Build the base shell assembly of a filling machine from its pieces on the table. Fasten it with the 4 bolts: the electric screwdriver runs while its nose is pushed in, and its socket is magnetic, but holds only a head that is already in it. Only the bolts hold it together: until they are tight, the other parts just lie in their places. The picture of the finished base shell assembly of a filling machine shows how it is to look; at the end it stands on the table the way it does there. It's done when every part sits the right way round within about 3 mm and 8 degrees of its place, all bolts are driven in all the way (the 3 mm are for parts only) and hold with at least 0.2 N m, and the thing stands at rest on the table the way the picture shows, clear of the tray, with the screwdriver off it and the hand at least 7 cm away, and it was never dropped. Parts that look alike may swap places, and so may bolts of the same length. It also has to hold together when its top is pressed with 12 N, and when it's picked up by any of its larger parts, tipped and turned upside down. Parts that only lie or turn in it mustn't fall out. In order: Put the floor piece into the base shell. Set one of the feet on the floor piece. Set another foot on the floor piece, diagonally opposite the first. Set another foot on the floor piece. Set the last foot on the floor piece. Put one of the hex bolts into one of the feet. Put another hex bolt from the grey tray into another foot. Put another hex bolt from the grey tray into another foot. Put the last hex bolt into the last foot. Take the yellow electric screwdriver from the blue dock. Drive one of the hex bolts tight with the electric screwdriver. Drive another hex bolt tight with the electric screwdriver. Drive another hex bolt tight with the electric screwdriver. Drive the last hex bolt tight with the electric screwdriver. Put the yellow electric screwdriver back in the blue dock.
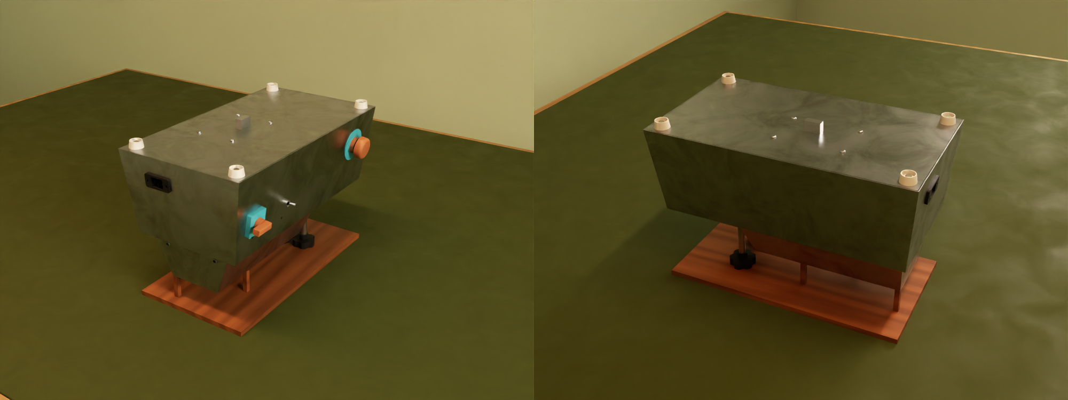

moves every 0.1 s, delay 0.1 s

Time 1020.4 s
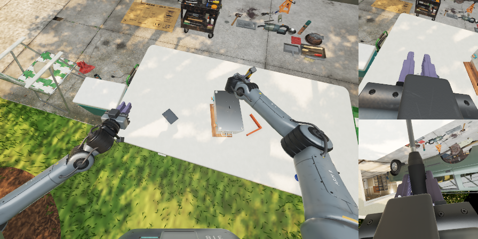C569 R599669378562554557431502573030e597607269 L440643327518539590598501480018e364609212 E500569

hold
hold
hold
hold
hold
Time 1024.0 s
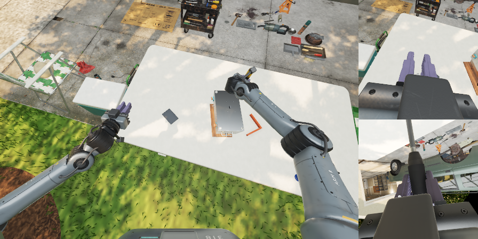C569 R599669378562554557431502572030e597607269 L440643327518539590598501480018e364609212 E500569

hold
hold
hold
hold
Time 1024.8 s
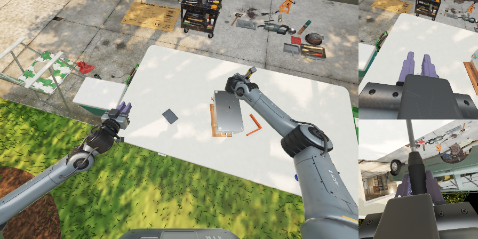C569 R599669378562554557431502573030e597607269 L440643327518539590598501480018e364609212 E500569

hold
hold
hold
hold
hold
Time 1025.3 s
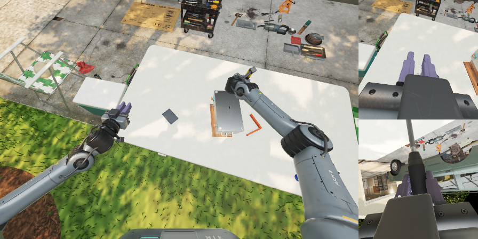C569 R599669378562554557431502573030e597607269 L440643327518539590598501480018e364609212 E500569

hold
hold
hold
hold
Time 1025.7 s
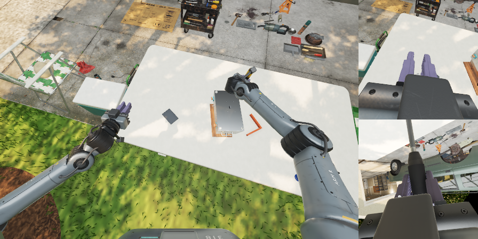C569 R599669378562554557431502573030e597607269 L440643327518539590598501480018e364609212 E500569

hold
hold
hold
hold
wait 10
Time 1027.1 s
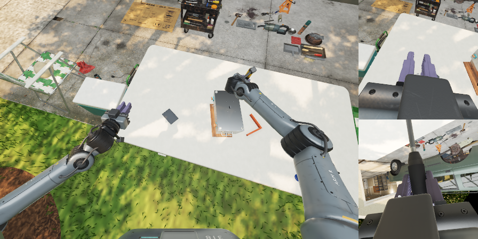C569 R599669378562554557431502573030e597607269 L440643327518539590598501480018e364609212 E500569

hold
hold
hold
hold
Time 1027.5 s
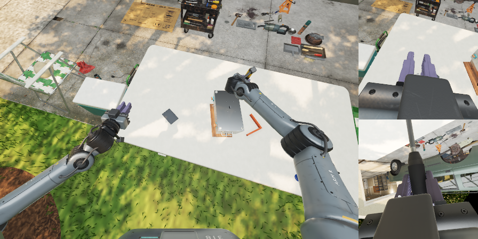C569 R599669378562554557431502573030e597607269 L440643327518539590598501480018e364609212 E500569

hold
hold
hold
hold
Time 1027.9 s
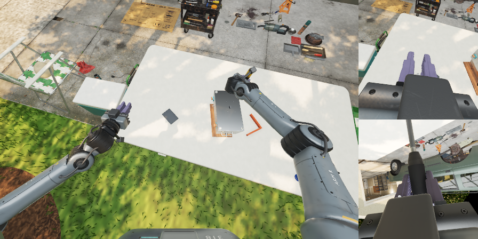C569 R599669378562554557431502573030e597607269 L440643327518539590598501480018e364609212 E500569

hold
hold
hold
hold
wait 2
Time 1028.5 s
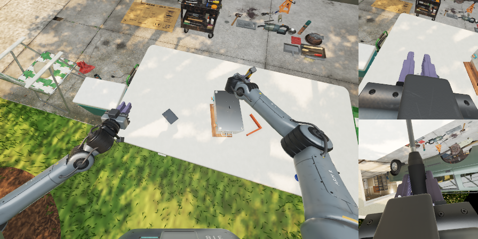C569 R599669378562554557431502573030e597607269 L440643327518539590598501480018e364609212 E500569

hold
hold
hold
hold
hold
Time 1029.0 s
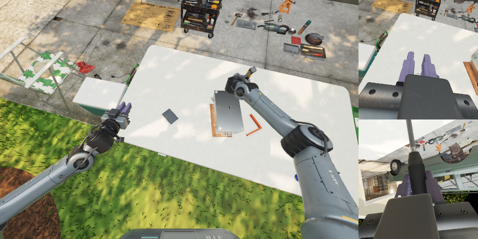C569 R599669378562554557431502573030e597607269 L440643327518539590598501480018e364609212 E500569

R500503499
R500496499
R500490499
R499486499
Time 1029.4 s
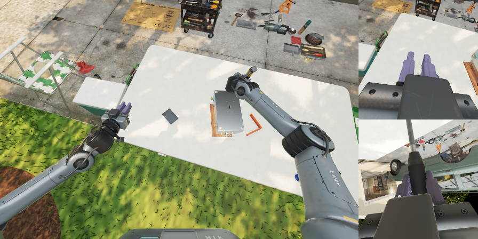C569 R599668377561554557431502572030e598606269 L440643327518539590598501480018e364609212 E500569

R494479500
R487476502
R475476502
R462479501
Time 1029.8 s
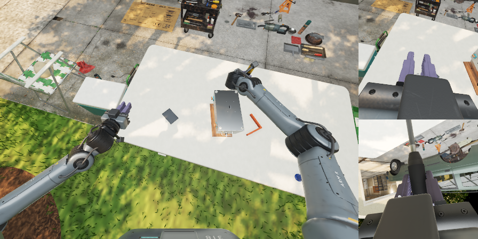C569 R595659377561555557431502572030e600605269 L440643327518539590598501480018e364609212 E500569

R454485501
R452492501
R458501501
R466511501
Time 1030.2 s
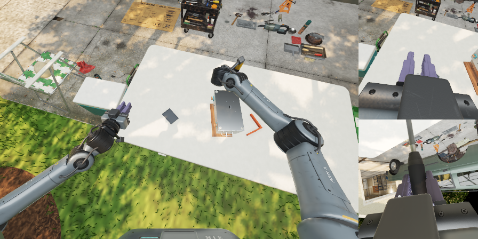C569 R577654378561555557431502572030e591605273 L440643327518539590598501480018e364609212 E500569

R479516501
R491516501501500500500
R498512501
hold
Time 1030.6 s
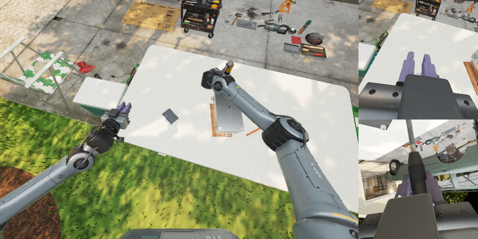C569 R567661378562554557431502573030e583607276 L440643327518539590598501480018e365609212 E500569

hold
R500499501
hold
hold
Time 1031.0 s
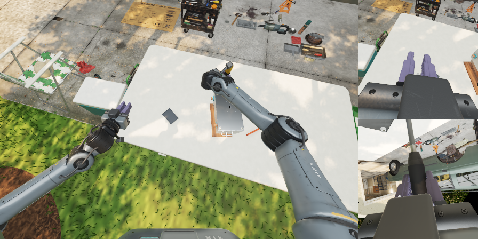C569 R567661378561554557431502572030e582607276 L440644327518539590598501480018e364609212 E500569

R500499500
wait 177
R499500499502500500500
R497503495505500500500
R496506492507500501500
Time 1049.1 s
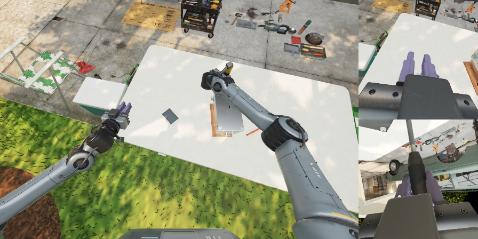C569 R567661378561554557431501572030e582607276 L440644327518539590598501480018e364609212 E500569

R497509492506500501500
R499509494504500501500
R499508498
R500505500
